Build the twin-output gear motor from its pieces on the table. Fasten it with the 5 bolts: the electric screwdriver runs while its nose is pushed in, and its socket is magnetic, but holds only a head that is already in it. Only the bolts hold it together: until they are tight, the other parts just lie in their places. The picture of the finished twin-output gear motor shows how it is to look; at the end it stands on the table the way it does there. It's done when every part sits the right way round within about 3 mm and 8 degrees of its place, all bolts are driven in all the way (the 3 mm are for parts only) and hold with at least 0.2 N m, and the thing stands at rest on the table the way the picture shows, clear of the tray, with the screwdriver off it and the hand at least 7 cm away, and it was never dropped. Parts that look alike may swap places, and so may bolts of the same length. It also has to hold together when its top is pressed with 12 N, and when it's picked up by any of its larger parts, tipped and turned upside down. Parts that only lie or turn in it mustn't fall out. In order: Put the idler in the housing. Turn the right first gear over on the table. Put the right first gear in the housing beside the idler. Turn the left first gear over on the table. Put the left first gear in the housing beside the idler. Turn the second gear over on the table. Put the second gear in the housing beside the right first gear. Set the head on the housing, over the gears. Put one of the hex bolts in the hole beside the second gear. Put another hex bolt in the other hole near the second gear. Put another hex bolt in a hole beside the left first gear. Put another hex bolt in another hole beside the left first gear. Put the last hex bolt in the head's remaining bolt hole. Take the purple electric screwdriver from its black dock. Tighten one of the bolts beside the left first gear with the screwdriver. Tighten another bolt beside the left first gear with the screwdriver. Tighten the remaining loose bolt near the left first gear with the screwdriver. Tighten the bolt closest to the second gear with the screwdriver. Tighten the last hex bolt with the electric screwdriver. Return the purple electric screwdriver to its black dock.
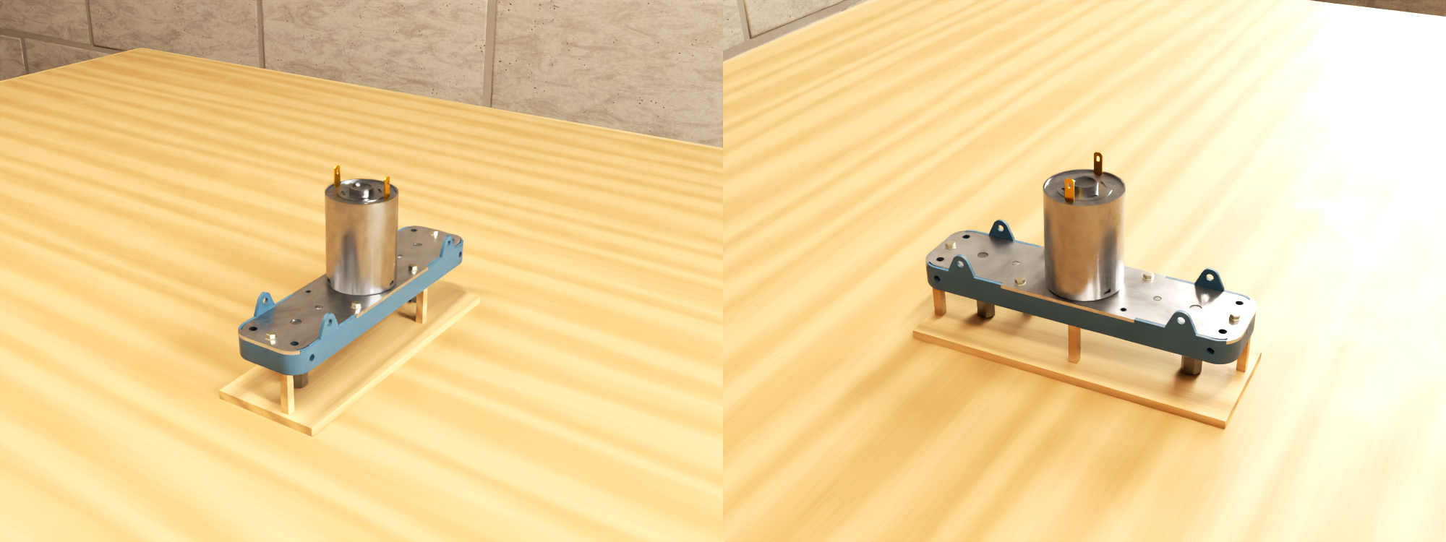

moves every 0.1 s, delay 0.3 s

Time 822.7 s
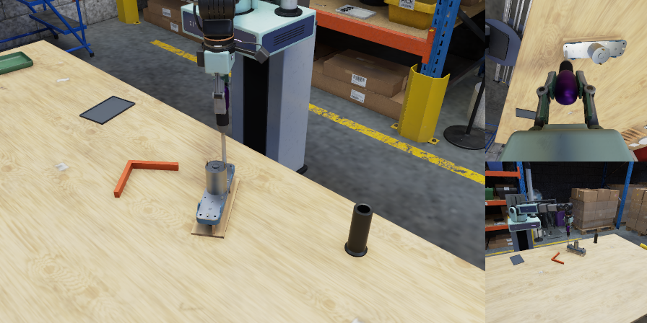C536 R490628488502600499482499402034e489575514

hold
hold
R500505499
hold
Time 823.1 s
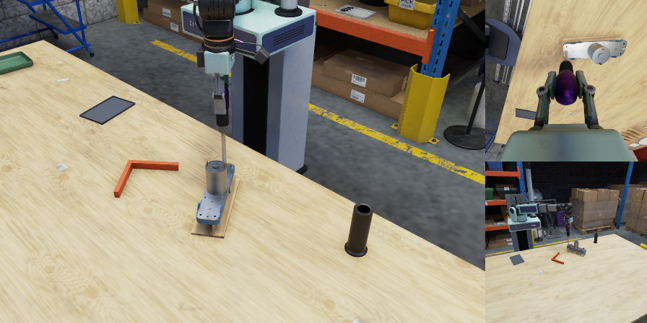C536 R490628488502600499482499402034e489575514

hold
hold
hold
hold
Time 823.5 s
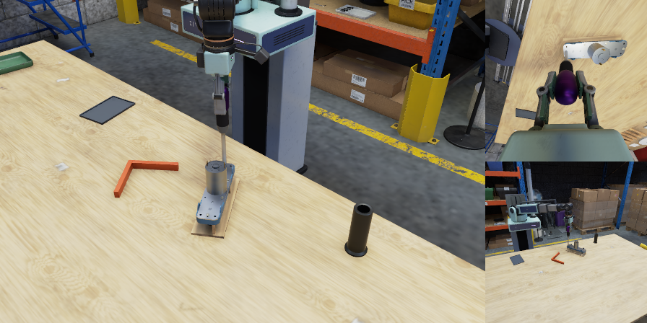C536 R490629488502600499482500402034e489575514

R500505500
hold
hold
hold
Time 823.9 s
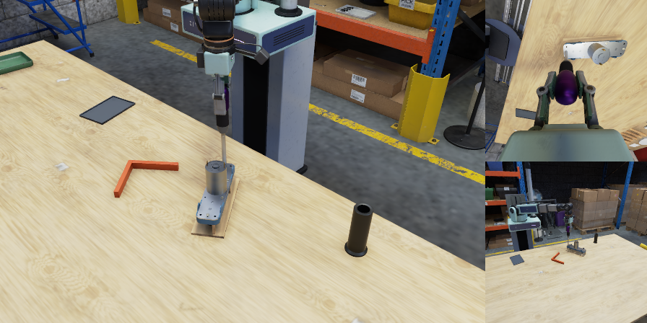C536 R490629488502600499482500402034e489575513

hold
hold
R500505500
hold
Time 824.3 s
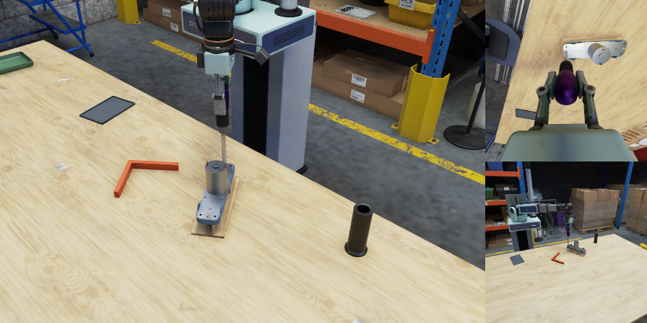C536 R490629488502600499482499402034e489575514

hold
hold
hold
R500505500
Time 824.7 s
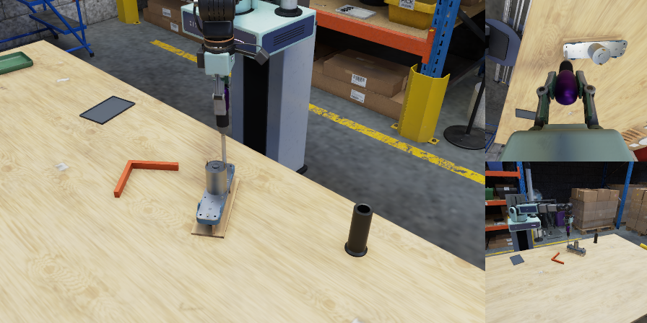C536 R490629488502600499482499402034e489575514

R500505500500501500500
hold
hold
hold
